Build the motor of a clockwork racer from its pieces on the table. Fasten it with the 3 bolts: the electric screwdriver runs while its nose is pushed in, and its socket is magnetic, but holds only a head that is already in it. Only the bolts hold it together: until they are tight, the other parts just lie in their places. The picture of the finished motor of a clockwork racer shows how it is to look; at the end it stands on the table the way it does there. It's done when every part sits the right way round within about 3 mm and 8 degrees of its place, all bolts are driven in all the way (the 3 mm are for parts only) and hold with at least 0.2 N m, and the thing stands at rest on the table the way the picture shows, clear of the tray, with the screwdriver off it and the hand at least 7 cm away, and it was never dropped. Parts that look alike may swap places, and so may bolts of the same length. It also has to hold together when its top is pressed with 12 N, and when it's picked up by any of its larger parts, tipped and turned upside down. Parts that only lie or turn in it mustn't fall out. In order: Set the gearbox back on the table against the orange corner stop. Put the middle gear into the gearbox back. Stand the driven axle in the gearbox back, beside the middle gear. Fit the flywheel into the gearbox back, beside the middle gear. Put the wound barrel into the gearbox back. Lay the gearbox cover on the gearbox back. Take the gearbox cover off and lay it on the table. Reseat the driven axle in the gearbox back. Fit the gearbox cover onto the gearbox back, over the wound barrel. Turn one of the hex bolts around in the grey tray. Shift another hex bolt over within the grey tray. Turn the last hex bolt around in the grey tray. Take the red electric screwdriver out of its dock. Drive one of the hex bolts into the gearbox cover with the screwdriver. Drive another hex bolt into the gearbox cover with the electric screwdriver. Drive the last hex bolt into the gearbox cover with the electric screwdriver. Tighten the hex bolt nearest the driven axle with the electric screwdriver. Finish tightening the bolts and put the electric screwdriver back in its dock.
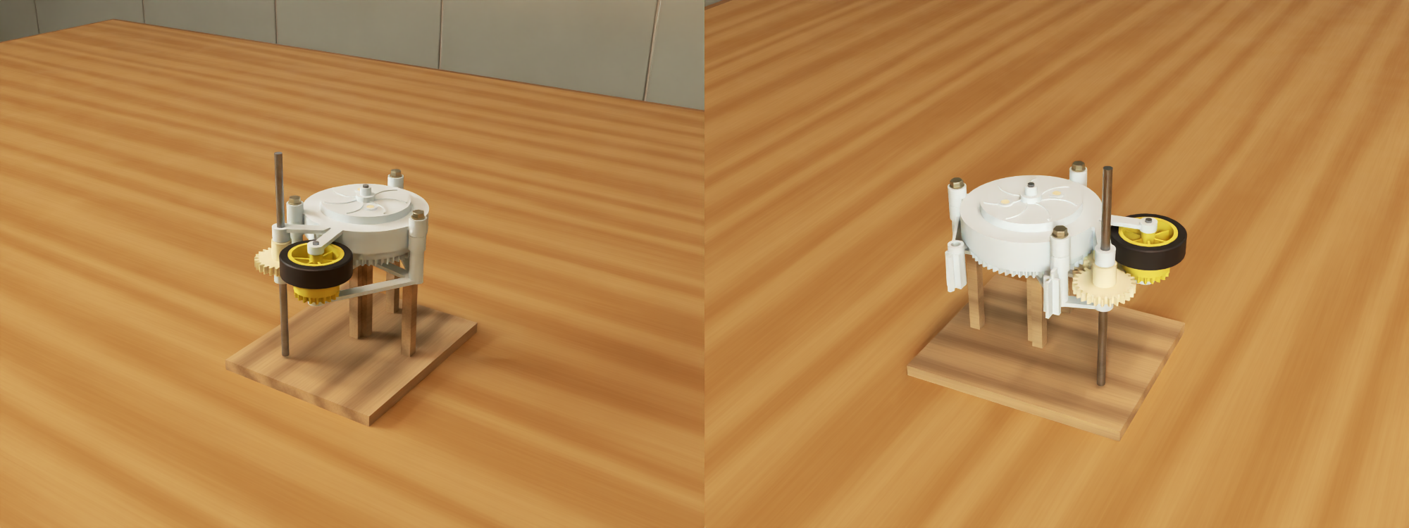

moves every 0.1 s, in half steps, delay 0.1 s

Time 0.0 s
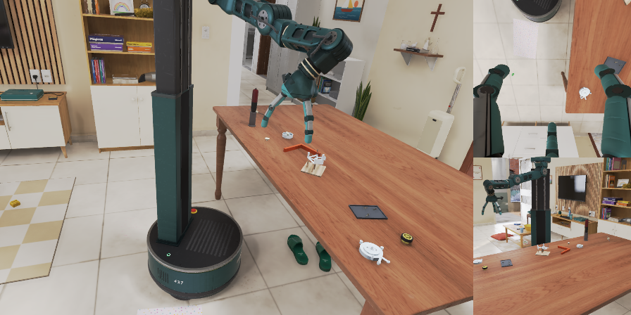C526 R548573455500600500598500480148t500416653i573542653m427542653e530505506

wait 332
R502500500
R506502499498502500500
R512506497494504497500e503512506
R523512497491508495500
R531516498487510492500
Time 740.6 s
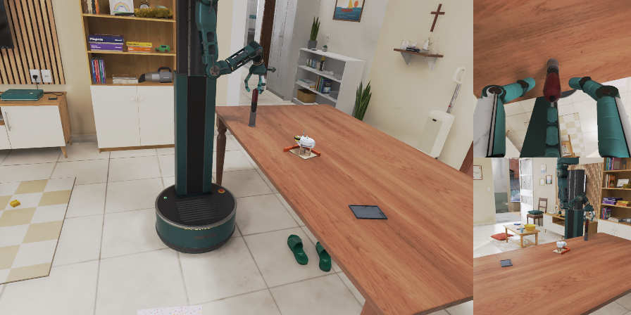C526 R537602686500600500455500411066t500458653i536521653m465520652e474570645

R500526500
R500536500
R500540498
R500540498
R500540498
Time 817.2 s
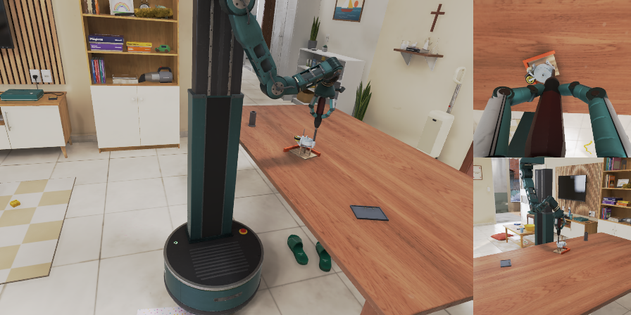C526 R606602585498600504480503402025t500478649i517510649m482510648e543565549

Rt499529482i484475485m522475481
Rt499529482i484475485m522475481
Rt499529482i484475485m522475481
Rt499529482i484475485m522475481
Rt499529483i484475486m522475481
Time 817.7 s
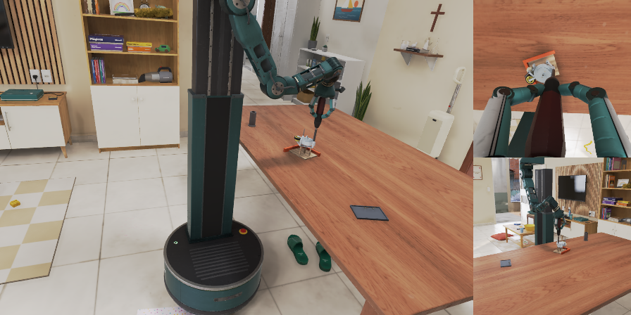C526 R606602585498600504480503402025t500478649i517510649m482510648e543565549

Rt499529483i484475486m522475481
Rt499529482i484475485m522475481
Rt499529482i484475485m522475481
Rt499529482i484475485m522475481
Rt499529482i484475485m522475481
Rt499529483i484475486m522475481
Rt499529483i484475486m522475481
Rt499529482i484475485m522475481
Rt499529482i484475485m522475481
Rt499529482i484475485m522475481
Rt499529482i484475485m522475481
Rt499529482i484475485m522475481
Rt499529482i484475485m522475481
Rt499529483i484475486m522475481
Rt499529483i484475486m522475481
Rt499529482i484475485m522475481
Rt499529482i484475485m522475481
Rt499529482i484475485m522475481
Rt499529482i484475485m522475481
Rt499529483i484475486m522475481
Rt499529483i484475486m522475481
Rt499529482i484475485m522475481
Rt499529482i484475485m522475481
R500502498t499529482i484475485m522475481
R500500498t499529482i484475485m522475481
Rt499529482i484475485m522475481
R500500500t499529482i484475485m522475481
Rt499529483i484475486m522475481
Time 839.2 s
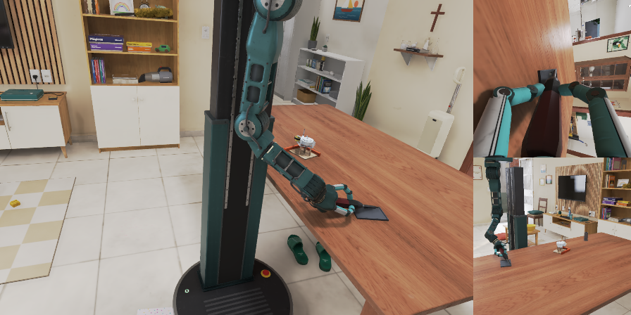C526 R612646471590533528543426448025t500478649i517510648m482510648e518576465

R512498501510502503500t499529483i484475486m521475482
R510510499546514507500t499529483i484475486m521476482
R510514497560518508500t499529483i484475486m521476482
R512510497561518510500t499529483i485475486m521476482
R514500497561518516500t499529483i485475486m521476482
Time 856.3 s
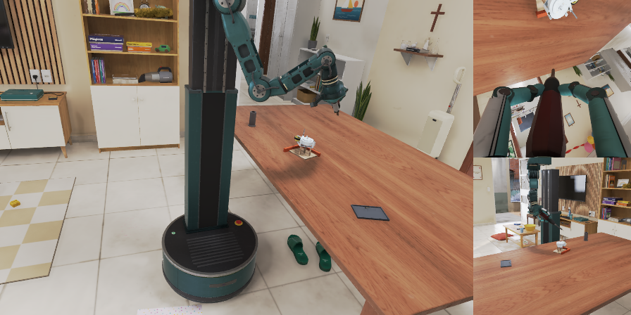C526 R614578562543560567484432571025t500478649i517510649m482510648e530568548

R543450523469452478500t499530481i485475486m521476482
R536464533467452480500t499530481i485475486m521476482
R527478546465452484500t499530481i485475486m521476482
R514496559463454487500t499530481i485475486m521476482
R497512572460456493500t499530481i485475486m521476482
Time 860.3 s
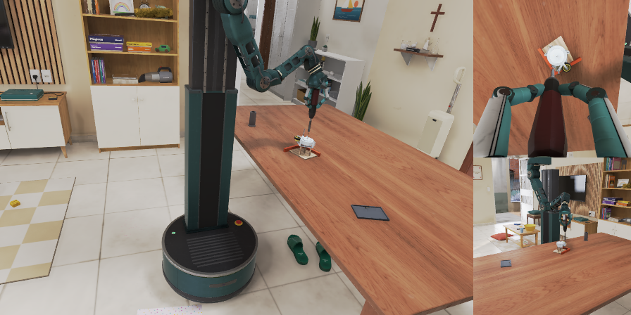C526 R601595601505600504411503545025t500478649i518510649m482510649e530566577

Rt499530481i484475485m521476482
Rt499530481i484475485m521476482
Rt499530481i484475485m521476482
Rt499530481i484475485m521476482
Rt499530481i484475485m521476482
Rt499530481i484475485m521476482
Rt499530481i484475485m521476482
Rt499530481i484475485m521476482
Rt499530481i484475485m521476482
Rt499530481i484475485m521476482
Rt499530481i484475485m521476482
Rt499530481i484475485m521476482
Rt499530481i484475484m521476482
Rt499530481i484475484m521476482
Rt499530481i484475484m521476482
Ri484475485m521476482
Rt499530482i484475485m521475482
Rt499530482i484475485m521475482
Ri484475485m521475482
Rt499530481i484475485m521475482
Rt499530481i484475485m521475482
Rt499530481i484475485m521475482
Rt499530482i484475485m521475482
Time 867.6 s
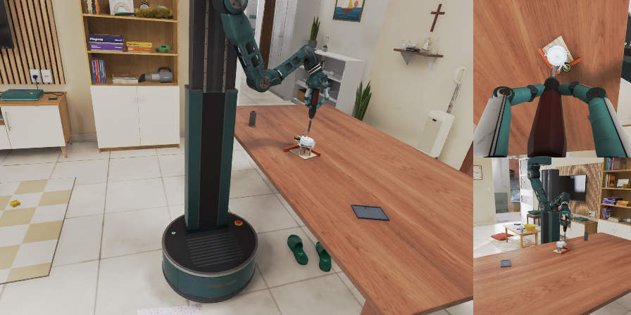C526 R601595601505600504411503545025t500478649i517510649m482510649e530566577

Rt499530482i484475485m521475482
Rt499530482i484475485m521475481
Rt499530482i484475485m521475481
Rt499530482i484475485m521475481
Rt499530481i484475484m521475481
Rt499530481i484475484m521475481
Rt499530482i484475485m521475481
Rt499529482i484475485m521475481
Rt499530482i484475485m521475481
Rt499530481i484475484m521475481
Rt499530481i484475484m521475481
Rt499530482i484475485m521475481
Rt499529482i484475485m521475481
Rt499529482i484475485m522475481
Rt499530481i484475484m521475481
Rt499530481i484475484m521475481
Rt499530482i484475485m521475481
Rt499529482i484475485m522475481
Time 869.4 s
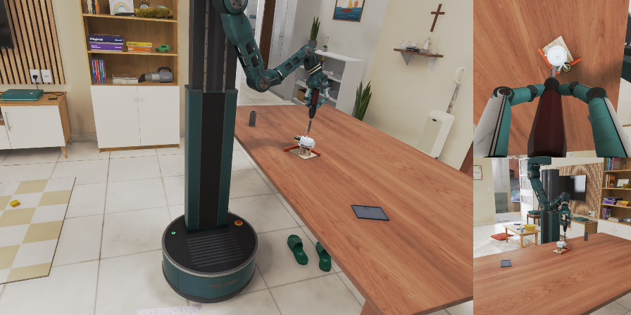C526 R601595601505600504411503545025t500478649i517510649m482510649e530566577

Rt499529482i484475485m522475481
Rt499530482i484475485m521475481
Rt499530481i484475484m521475481
Rt499530482i484475485m521475481
Rt499529482i484475485m522475481
Rt499529482i484475485m522475481
Rt499530482i484475485m521475481
Rt499530482i484475485m521475481
Rt499530482i484475485m521475481
Rt499530482i484475485m522475481
R496498498t499530482i484475485m522475481
R492500495t499530482i484475485m522475481
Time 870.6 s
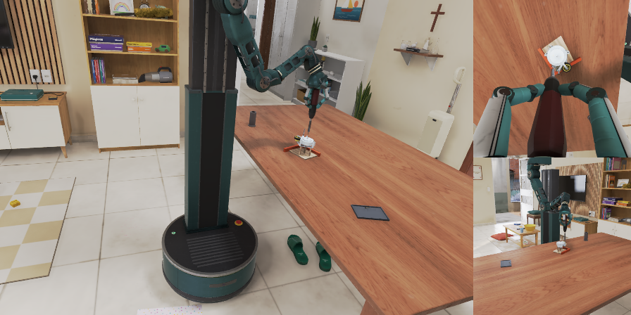C526 R601595601505600504411503545025t500478649i517510649m482510649e530566577

R492502495t499529482i484475485m522475481
R494502498t499529482i484475485m522475481
Rt499530482i484475485m522475481
R500498500t499530482i484475485m521475481
Rt499530482i484475485m522475481
Rt499529482i484475485m522475481
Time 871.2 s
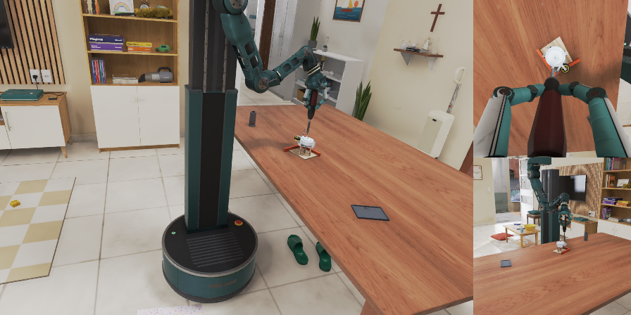C526 R599596600505600504411503545025t500478649i517510649m482510649e529566576

Rt499529482i484475485m522475481
Rt499530482i484475485m522475481
Rt499530482i484475485m522475481
Rt499530482i484475485m522475481
Rt499529482i484475485m522475481
Rt499529482i484475485m522475481
Rt499530482i484475485m522475481
Rt499530482i484475485m522475481
Rt499530482i484475485m522475481
Rt499529482i484475485m522475481
Rt499529482i484475485m522475481
Rt499530482i484475485m522475481
Rt499530482i484475485m522475481
Rt499530482i484475485m522475481
Rt499529482i484475485m522475481
Rt499529482i484475485m522475481
Rt499530482i484475485m522475481
Rt499530482i484475485m522475481
Rt499530482i484475485m522475481
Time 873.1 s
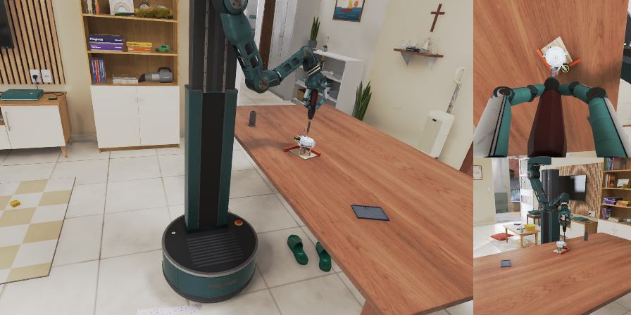C526 R599596600505600504411503545025t500478649i517510649m482510649e529566576

Rt499529482i484475485m522475481
Rt499529482i484475485m522475481
Rt499530482i484475485m522475481
Rt499530482i484475485m522475481
Rt499530482i484475485m522475481
Rt499529482i483475484m522475481
Rt499529482i483475484m522475481
Rt499530482i484475485m522475481
Rt499530482i484475485m522475481
Rt499530482i484475485m522475481
Rt499529482i483475484m522475480
Rt499529482i483475484m522475480
Rt499529482i484475485m522475481
Rt499530482i484475485m522475481
Rt499530482i484475485m522475481
Rt499529482i483475484m522475481
Rt499529482i483475484m522475480
Rt499529482i483475484m522475481
Rt499530482i484475485m522475481
Rt499530482i484475485m522475481
Rt499529482i483475484m522475481
R498498500t499529482i483475484m522475480
R498500500t499529482i483475484m522475481
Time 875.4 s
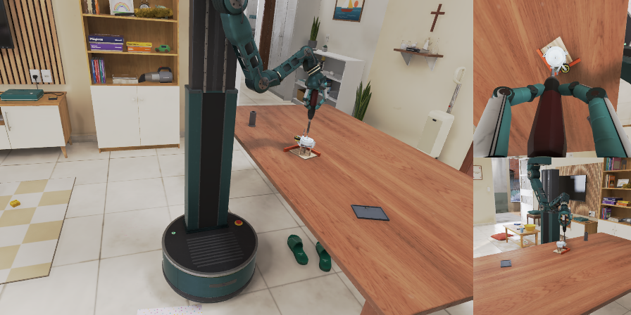C526 R599596600505600504411503545025t500478649i517510649m482510649e529566576

Rt499530482i484475485m522475481
R500500500t499530482i484475485m522475481
R500500500t499529482i483475484m522475481
R500500502t499529482i483475484m522475480
R498500502t499529482i483475484m522475480
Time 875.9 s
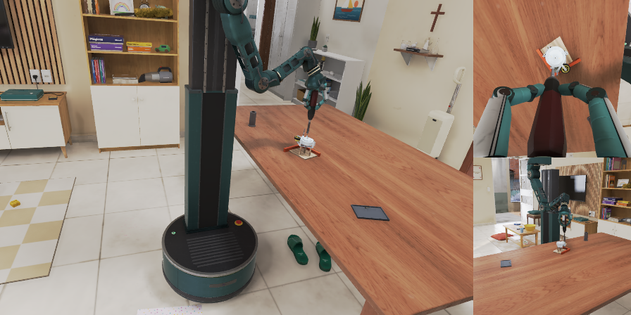C526 R599597600505600504411503545025t500478649i517510649m482510649e529567576

R498500500t499530482i483475485m522475481
R498500500t499529482i483475484m522475480
R500502500t499529482i483475484m522475480
Rt499529482i483475484m522475480
Rt499529482i483475484m522475480
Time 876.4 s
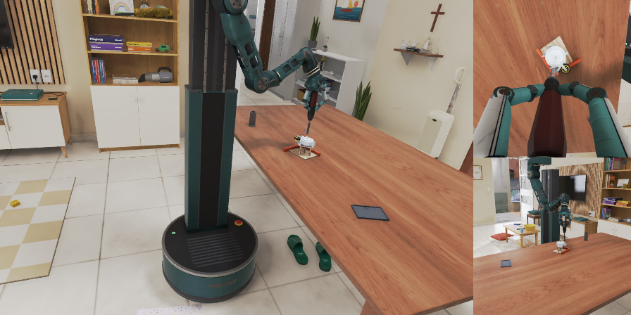C526 R599598601505600504411503545025t500478649i517510649m482510649e528567576

Rt499529482i483475484m522475480
Rt499529482i483475484m522475480
Rt499529482i483475484m522475480
Rt499529482i483475484m522475480
Rt499529482i483475484m522475480
Rt499529482i483475484m522475480
Rt499529482i483475484m522475480
Rt499529482i483475484m522475480
Rt499529482i483475484m522475480
Rt499529482i483475484m522475480
Rt499529482i483475484m522475480
Rt499529482i483475484m522475480
Rt499529482i483475484m522475480
Rt499529482i483475484m522475480
Rt499529482i483475484m522475480
Rt499529482i483475484m522475480
Rt499529482i483475484m522475480
Rt499529482i483475484m522475480
Rt499529482i483475484m522475480
Rt499529482i483475484m522475480
Rt499529482i483475484m522475480
Rt499529482i483475484m522475480
Rt499529482i483475484m522475480
Rt499529482i483475484m522475480
Rt499529482i483475484m522475480
Rt499529482i483475484m522475480
Rt499529482i483475484m522475480
Rt499529482i483475484m522475480
Rt499529482i483475484m522475480
Rt499529482i483475484m522475480
Rt499529482i483475484m522475480
Rt499529482i483475484m522475480
Rt499529482i483475484m522475480
Rt499529482i483475484m522475480
R498500500t499529482i483475484m522475480
R498502498t499529482i483475484m522475480
R498504498t499529482i483475484m522475480
R498504500t499529482i483475484m522475480
R498502500t499529482i483475484m522475480
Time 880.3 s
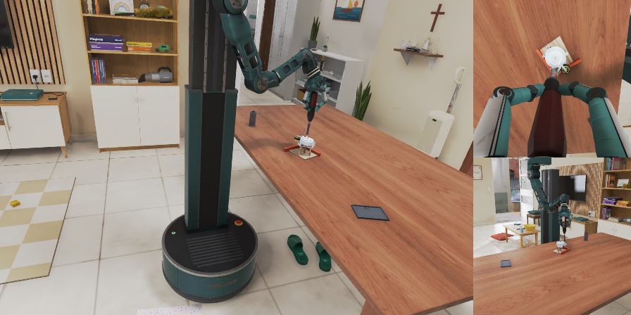C526 R599599601505600504411503545025t500478649i517510649m482510649e528567576

Rt499529482i483475484m522475480
Rt499529482i483475484m522475480
Rt499529482i483475484m522475480
Rt499529482i483475484m522475480
Ri483475484m522475480
Ri483475484m522475480
Ri483475484m522475480
R500500500i483475484m522475480
Ri483475484m522475480
Rt499529483i483475484m522475481
Rt499529483i483475484m522475481
Rt499529483i483475484m522475481
Rt499529483i483475484m522475481
Rt499529483i483475485m522475481
Rt499529483i483475485m522475481
Rt499529483i483475484m522475481
R500502500t499529483i483475484m522475481
R500508500t499529483i483475484m522475481
R498510500t499529483i483475484m522475481
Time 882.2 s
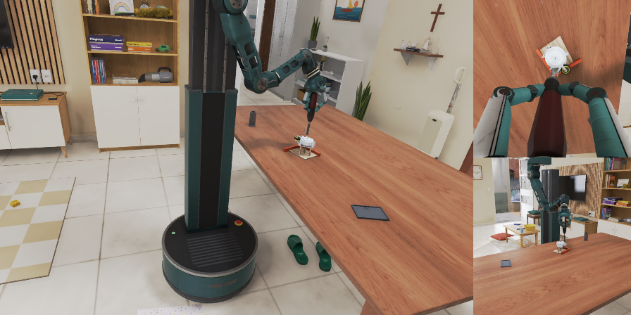C526 R599600601505600504411503545025t500478649i517510649m482510649e528567576

R498510500t499528483i483475484m522475480
Rt499528483i483475484m522475480
Rt499528483i483475484m522475480
Rt499528484i483475485m521475481
Rt499528484i483475485m521475481
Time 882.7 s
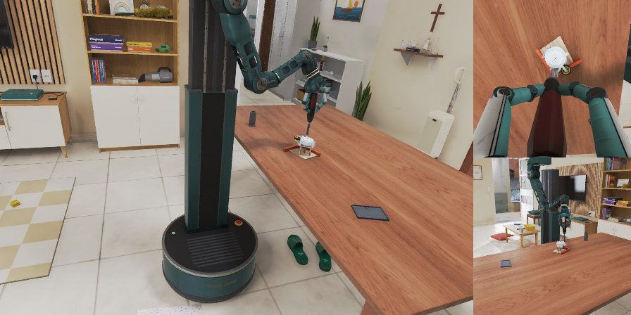C526 R599600601505600504411503545025t500478649i517510649m482510648e527567576

Rt499528484i483475485m521475481
Rt499528483i483475484m521475481
Rt499528483i483475484m521475481
Rt499528483i483475484m521475481
R500508500t499528484i483475485m521475481
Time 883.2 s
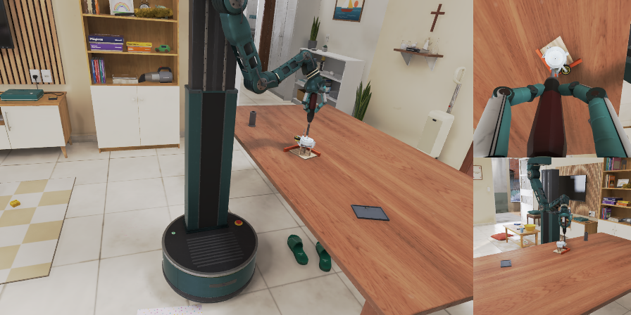C526 R599600601505600504411503545025t500478649i517510649m482510648e527567576

Rt499528484i483475485m521475481
Rt499528484i483475485m521475481
Rt499528483i483475484m521475481
Rt499528483i483475484m521475481
Rt499528483i483475484m521475481
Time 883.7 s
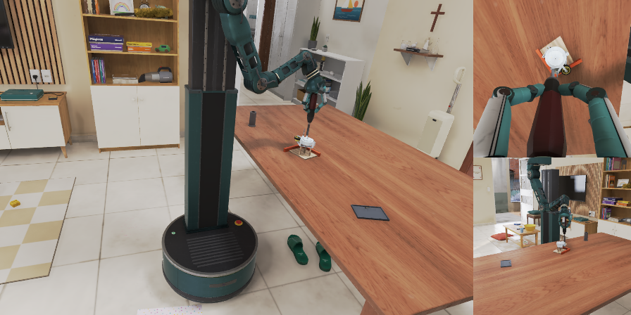C526 R599601601505600504411503545025t500478649i517510649m482510648e527567576

Rt499528483i483475484m521475481
Rt499528484i483475485m521475481
Rt499528484i483475485m521475481
Rt499528483i483475484m521475481
Rt499528483i483475484m521475481
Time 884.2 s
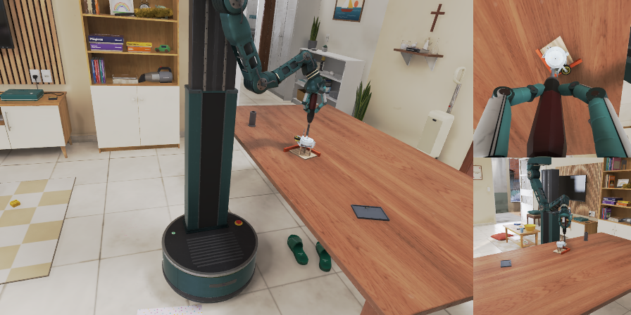C526 R599601601505600504411503545025t500478649i517510649m482510648e527567576

Rt499528483i483475484m521475481
Rt499528483i483475484m521475481
Rt499528483i483475484m521475481
Rt499528483i483475484m521475481
Rt499528483i483475484m521475481
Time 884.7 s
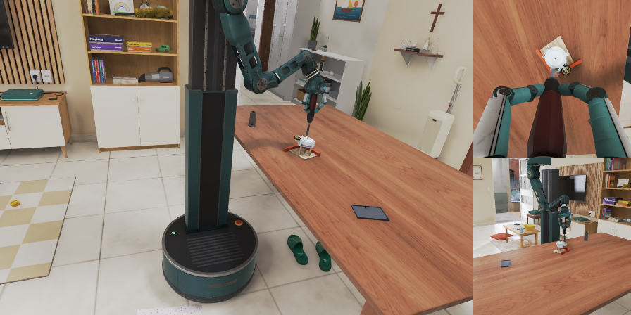C526 R599601601505600504411503545025t500478649i517510649m482510648e527567576

Rt499528483i483475484m521475481
Rt499528483i483475484m521475481
Rt499528483i483475484m521475481
Rt499528483i483475484m521475481
Rt499528483i483475484m521475481
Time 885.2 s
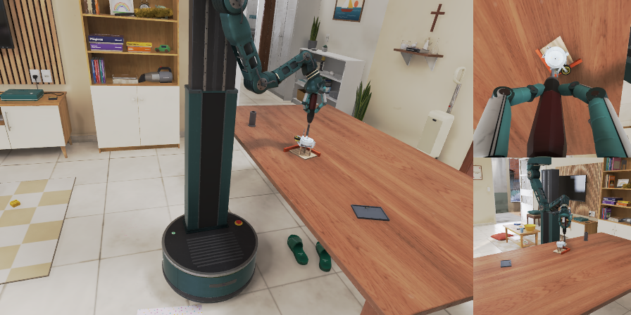C526 R599601601505600504411503545025t500478649i517510649m482510648e527567576

Rt499528483i483475484m521475481
Rt499528483i483475484m521475481
Rt499528483i483475484m521475481
Rt499528483i483475484m521475481
Rt499528483i483475484m521475481
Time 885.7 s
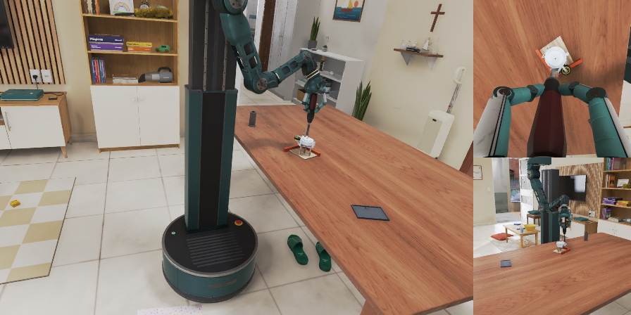C526 R599601601505600504411503545025t500478649i517510649m482510648e527567576

Rt499528483i483475484m521475481
Rt499528483i483475484m521475481
Rt499528483i483475484m521475481
Rt499528483i483475484m521475481
Rt499528483i483475484m521475481
Rt499528483i483475484m521475481
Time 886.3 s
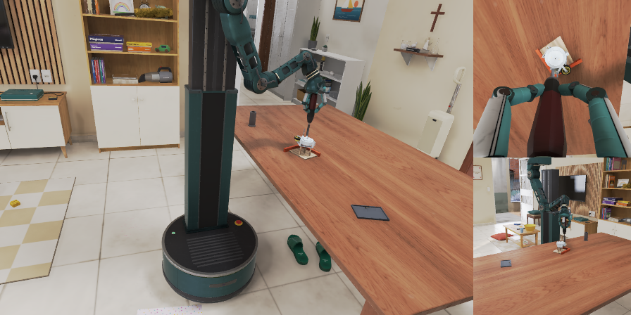C526 R599601601505600504411503545025t500478649i517510649m482510648e527567576

Rt499528483i483475484m521475481
Rt499528483i483475484m521475481
Rt499528483i483475484m521475481
R498506500t499528483i483475484m521475481
Rt499528483i483475484m521475481
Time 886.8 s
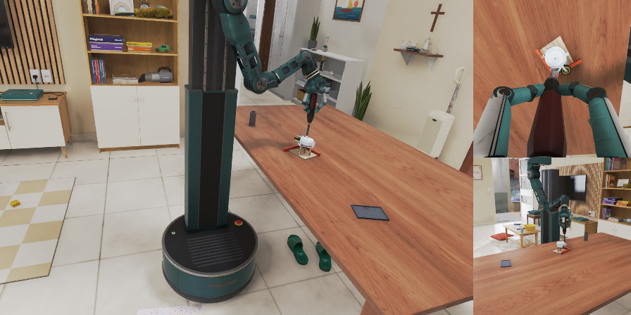C526 R599601601505600504411503545025t500478649i517510649m482510648e527567576

R500506500t499528483i483475484m521475481
R500506500t499528484i483475485m521475481
Rt499528484i483475485m521475481
Rt499528483i483475484m521475481
Rt499528483i483475484m521475481
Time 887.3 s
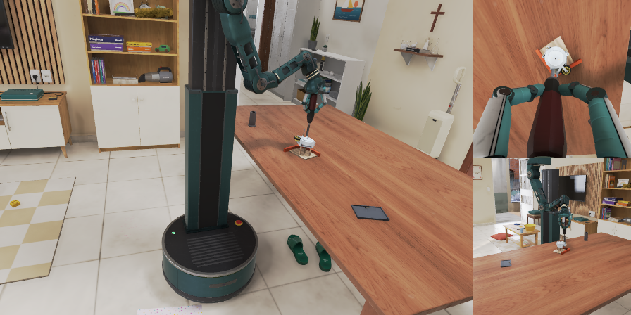C526 R599601601505600504411503545025t500478649i517510649m482510648e527567576

Rt499528483i483475484m521475481
Rt499528483i483475484m521475481
Rt499528483i483475484m521475481
Rt499528483i483475484m521475481
Rt499528483i483475484m521475481
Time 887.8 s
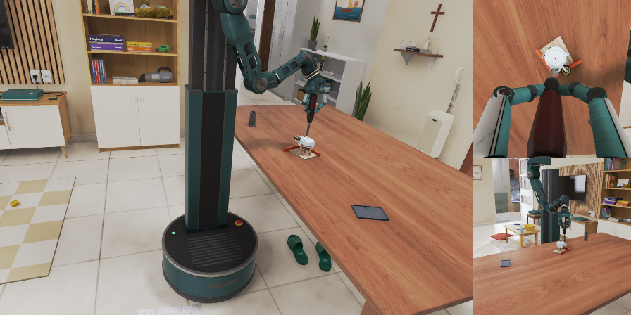C526 R599601601505600504411503545025t500478649i517510649m482510648e527567576

Rt499528483i483475484m521475481
Rt499528483i483475484m521475481
Rt499528483i483475484m521475481
Rt499528483i483475484m521475481
Rt499528483i483475484m521475481
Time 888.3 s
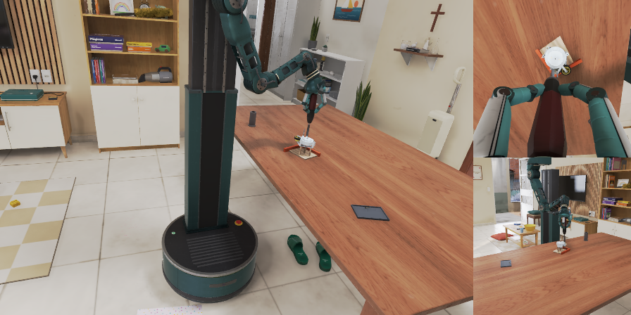C526 R599601601505600504411503545025t500478649i517510649m482510648e527567575

Rt499528483i483475484m521475481
Rt499528483i483475484m521475481
Rt499528483i483475484m521475481
Ri483475484m521475481
Rt499528483i483475484m521475481
